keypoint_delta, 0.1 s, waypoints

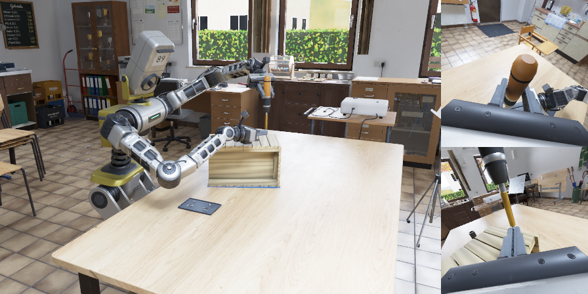R 186 411 1564, 82 12 56, 57 0 -82, 2. L 196 247 1561, 21 50 -84, -97 0 -24, 30. Base. Camera 662, 0 29 96, 100 0 0

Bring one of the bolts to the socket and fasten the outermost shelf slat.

R499498500502497497497497504 L500506499529501509471501495 B500500500
